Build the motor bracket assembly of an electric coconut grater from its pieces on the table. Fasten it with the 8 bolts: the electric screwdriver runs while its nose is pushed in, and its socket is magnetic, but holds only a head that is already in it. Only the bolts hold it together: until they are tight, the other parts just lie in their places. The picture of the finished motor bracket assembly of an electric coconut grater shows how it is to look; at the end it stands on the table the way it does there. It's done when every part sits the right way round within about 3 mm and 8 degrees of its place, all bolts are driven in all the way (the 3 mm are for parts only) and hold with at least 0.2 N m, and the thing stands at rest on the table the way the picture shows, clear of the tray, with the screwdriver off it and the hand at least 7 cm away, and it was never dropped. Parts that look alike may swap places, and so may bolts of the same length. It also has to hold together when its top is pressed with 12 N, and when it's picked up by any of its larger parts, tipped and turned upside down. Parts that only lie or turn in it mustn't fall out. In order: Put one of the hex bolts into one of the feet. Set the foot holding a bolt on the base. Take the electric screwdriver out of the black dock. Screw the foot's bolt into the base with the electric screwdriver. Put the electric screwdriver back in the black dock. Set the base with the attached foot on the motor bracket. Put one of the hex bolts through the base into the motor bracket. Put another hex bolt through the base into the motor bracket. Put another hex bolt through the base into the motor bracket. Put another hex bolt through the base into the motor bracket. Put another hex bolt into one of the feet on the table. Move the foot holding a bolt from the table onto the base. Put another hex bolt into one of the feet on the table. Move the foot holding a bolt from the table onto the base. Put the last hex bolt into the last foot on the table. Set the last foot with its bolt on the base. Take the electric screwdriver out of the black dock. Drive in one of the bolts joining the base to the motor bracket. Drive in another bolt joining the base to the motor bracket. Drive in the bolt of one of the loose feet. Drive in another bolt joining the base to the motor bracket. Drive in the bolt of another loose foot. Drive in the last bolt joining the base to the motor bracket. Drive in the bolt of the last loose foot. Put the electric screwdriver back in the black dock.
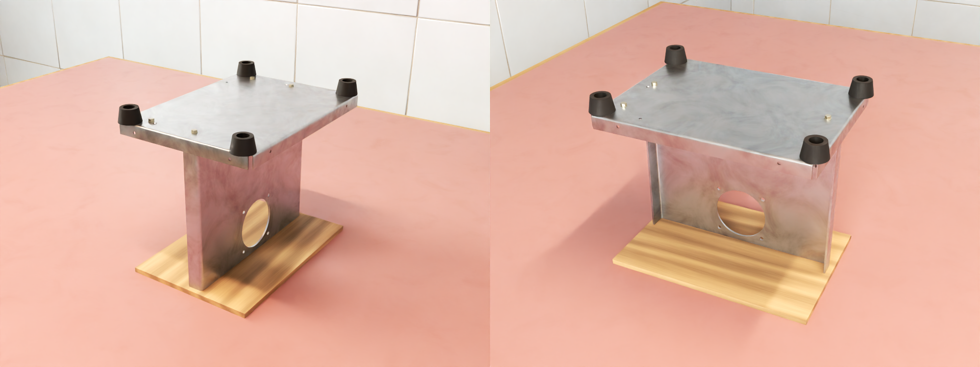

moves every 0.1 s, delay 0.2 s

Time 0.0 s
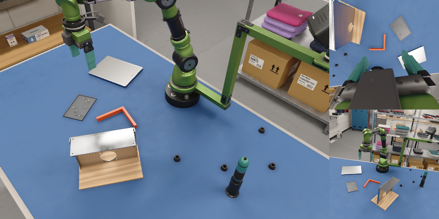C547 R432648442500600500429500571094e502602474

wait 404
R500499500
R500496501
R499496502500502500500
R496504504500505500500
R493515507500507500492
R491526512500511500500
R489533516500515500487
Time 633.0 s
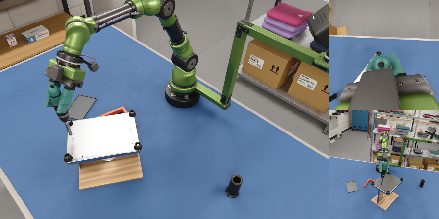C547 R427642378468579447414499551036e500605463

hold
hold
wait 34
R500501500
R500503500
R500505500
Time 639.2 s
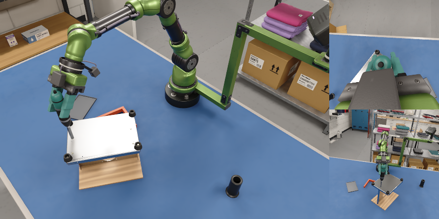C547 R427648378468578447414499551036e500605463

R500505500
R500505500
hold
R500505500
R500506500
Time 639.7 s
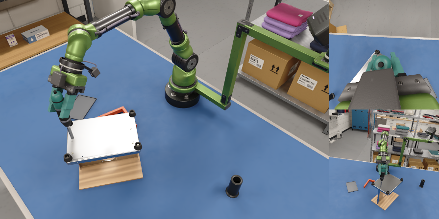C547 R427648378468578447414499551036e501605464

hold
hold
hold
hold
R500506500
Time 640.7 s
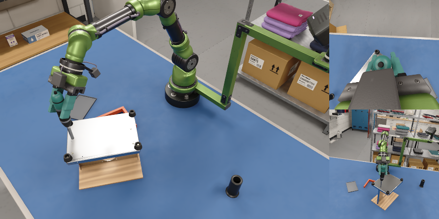C547 R427649378468578446414499551036e501605464

R500506499
hold
R500506500
R500506500
hold
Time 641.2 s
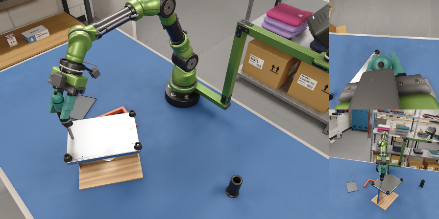C547 R427649378468578447414499551036e501605464

R500507500
hold
hold
hold
hold
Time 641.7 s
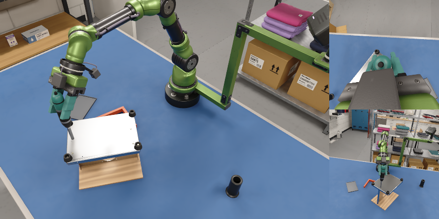C547 R427649378468578446414499551036e501605464

hold
hold
hold
hold
R500506500
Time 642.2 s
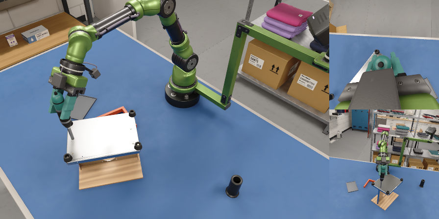C547 R427650378468578446414499551036e501605464

hold
hold
R500506499
hold
hold
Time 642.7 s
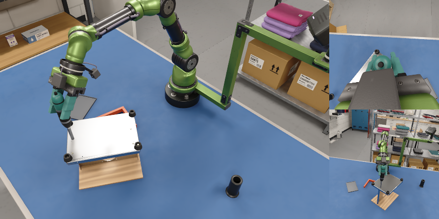C547 R427650378468578446414499550036e501605464

R500506500
hold
hold
hold
hold
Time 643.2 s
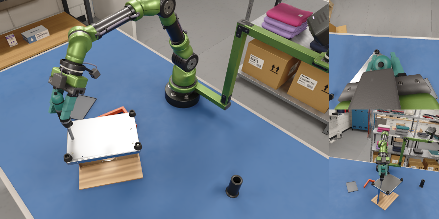C547 R427650378468578447414499551036e501605464

hold
hold
hold
hold
hold
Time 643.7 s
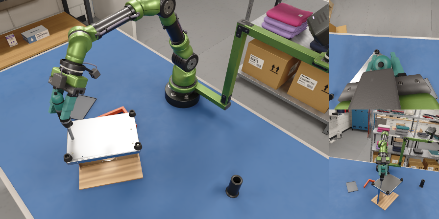C547 R427650378468578447414499551036e501605464

hold
hold
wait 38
R500502500
R500495500
R498489503500501499500
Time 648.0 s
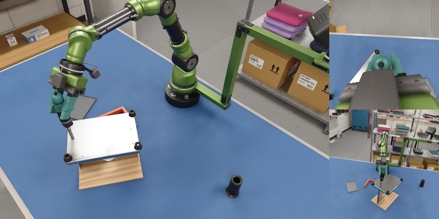C547 R427649378468578446414499551036e501605464

R496483508500503500500
R492480519500506500500
R487485527500509500500
R485490532500510500500
R488492530500509500500
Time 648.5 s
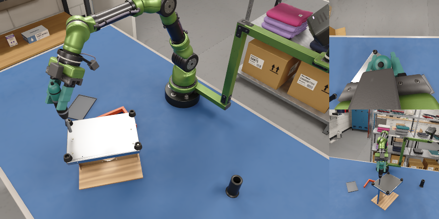C547 R422642386463578450419500559036e502604466

R491496522500507500500
R495499512500504500500
R498501505
hold
hold
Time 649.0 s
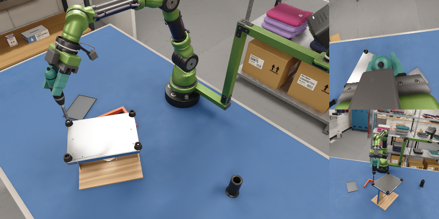C547 R419641395459578453425500566036e504602469

R500499500
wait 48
R500502500
R500505500
R500507500
R500507501
R500505501
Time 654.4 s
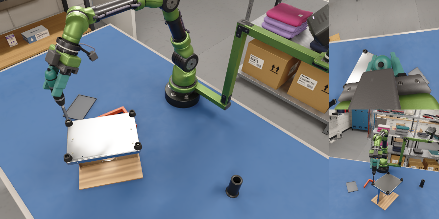C547 R419643394459578453424499566036e504602469

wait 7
R500499500
hold
hold
hold
R500500500
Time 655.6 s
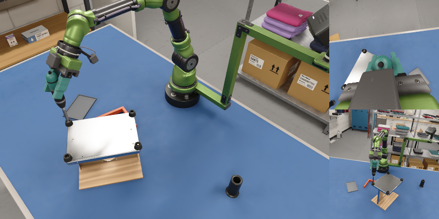C547 R419645395459578453425499566036e504602469

R500503500
R500504500500501500500
R500502500500504500500
R500501500500507500500
R499501501500512500500
R499501501500516500500
R499500502500517500500
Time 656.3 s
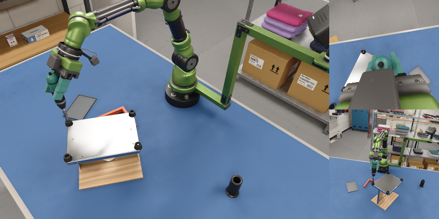C547 R419646395454578458432499573036e505602468

R499500502500517500500
R499500502499518499500
R499500502499518500500
R499500502500518500500
R499500502500518500500
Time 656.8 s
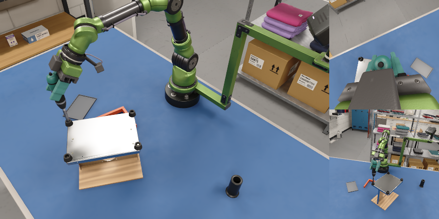C547 R418646396444578473456499590036e507603464

R500500502500518500500
R500500502500518500500
R500500502499518500500
R500500502499518500500
R500500502500517500500
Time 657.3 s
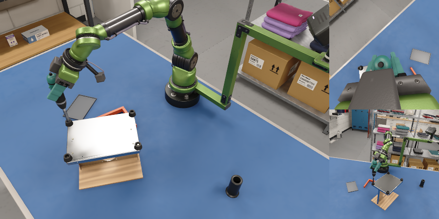C547 R418646397438578494488499599036e507605457

R500500502500515500500
R500500501499511500500
R500500501499507500500
hold
hold
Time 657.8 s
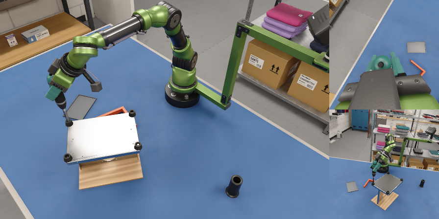C547 R418646398439578510515499599036e505609450

hold
hold
hold
hold
hold
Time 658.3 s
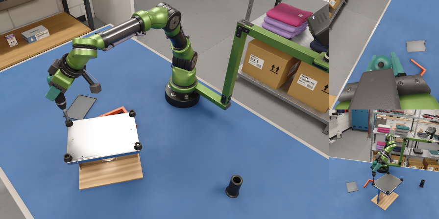C547 R418646398439578510516500599036e505609450

hold
hold
hold
hold
hold
R500500500
R500501500
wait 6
R500500499
hold
R501500499
hold
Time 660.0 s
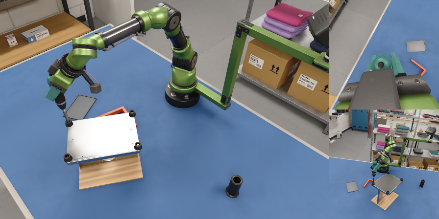C547 R418646398439578510516499599036e505609449

R501500500
hold
R500500501
hold
R499500501
hold
R499500500
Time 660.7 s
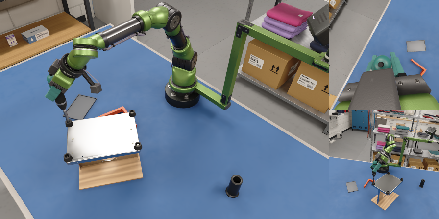C547 R418646398439578510516500599036e505609450

hold
R499500499
R500500499
hold
R501500500
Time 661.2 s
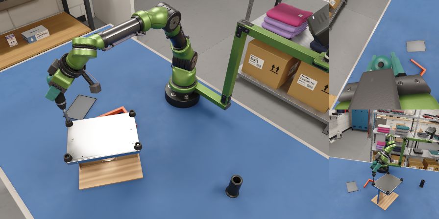C547 R418646398439578510516499599036e505609449

hold
hold
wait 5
Re503501496
hold
hold
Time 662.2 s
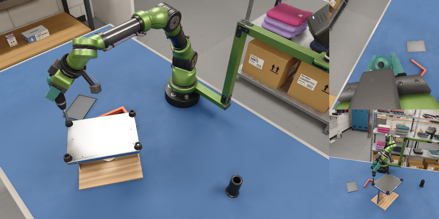C547 R418646398439578510516500599036e506609449

hold
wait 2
R501500501
hold
R500500501
R499500501
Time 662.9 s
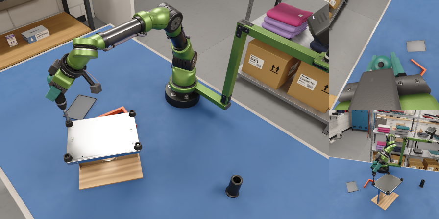C547 R418646398438578510516500599036e506609449

R498500501
R498500500
R499500499
R500500498
hold
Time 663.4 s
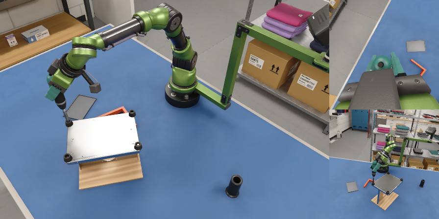C547 R418646398439578510516500599036e506609449

R501500499
R501500500
hold
R501500501
hold
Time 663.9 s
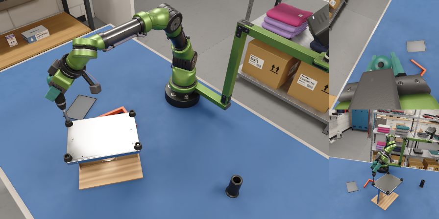C547 R418646398438578510516500599036e506609449

hold
R499500500
hold
hold
R500500500
hold
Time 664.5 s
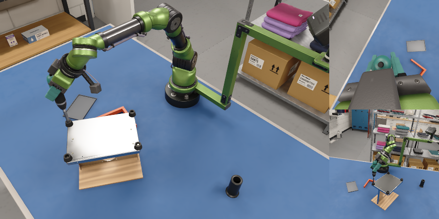C547 R418646398439578510516500599036e506609449

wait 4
R501500500
R500500501
hold
hold
R499500500
hold
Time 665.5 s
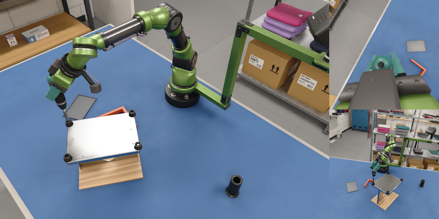C547 R418646398439578510516500599036e506609449

R499500499
hold
R500500499
R501500499
hold
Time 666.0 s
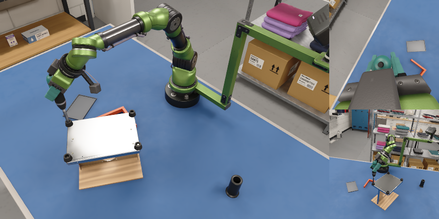C547 R418646398439578510516499599036e506609449

R501500500
R501500501
hold
R500500501
hold
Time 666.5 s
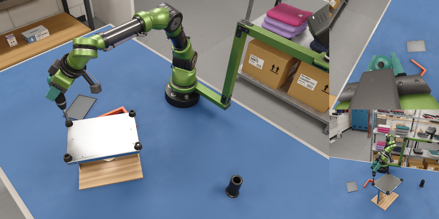C547 R418646398438578510516500599036e506609449

R499500500
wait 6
R500501500
R500502500
R500503500
R500504500
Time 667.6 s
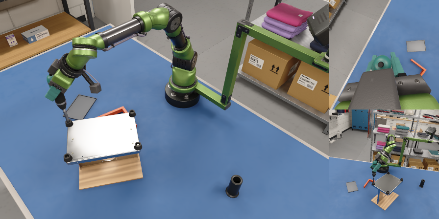C547 R418646398439578510516500599036e506609449

R500504500
R500504500
R500505500
hold
hold
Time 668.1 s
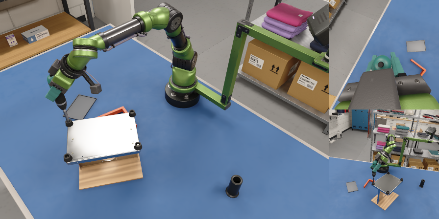C547 R418647398438578510516499599036e506609449

R500504499
hold
hold
R500505499
hold
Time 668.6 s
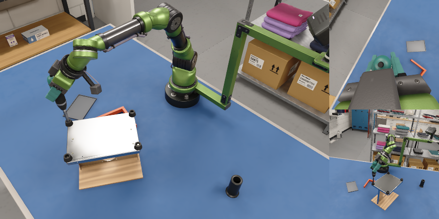C547 R418647398438578510516499599036e506609449

hold
hold
R500505499
hold
R500505499
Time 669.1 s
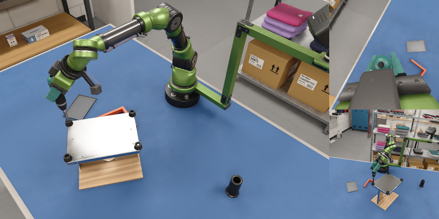C547 R418647398438578510516499599036e506609449

hold
R500505499
hold
R500505499
hold
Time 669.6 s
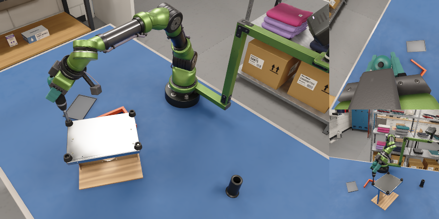C547 R418647398438578510516499599036e506609449

R500506499
hold
hold
hold
R500506499
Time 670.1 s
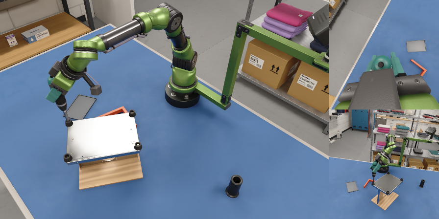C547 R418648398438578510516499599036e506609449

hold
hold
hold
R500506499
hold
